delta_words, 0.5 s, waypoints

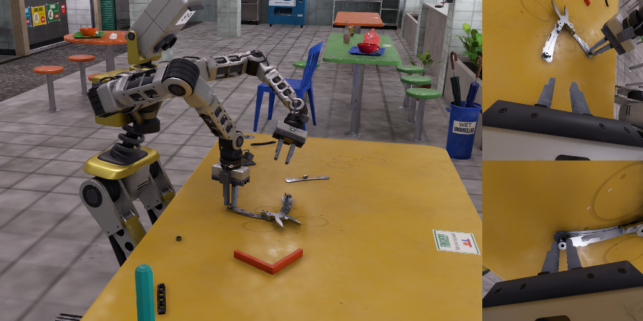R -24 717 1607, -1 100 1, 88 1 -47, 15. L 151 639 1807, -30 68 -67, -94 -34 7, 30. Base. Camera 747, 0 34 94, 100 -1 0

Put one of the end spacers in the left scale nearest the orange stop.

R down 1 tipaway 0 open 12 L right 0 B500500500
